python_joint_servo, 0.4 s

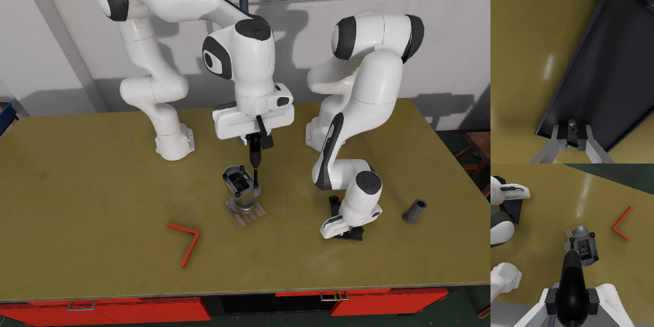R joints 8 -6 35 114 3 71 27, 445 12 404, 1 0 -100, 25 -97 1, 32. L joints 7 27 -2 141 3 12 21, 527 320 16, 1 0 -100, -32 95 0, 10. Camera 969 -6 884, -67 -2 -74, 2 100 -4
right.servo_j([0.136, -0.105, 0.610, 1.984, 0.057, 1.238, 0.468])
right.gripper.move(0.032)
left.servo_j([0.123, 0.467, -0.028, 2.456, 0.056, 0.215, 0.371])
left.gripper.move(0.010)

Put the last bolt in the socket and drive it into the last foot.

right.servo_j([0.136, -0.110, 0.605, 1.939, 0.060, 1.287, 0.466])
right.gripper.move(0.000)
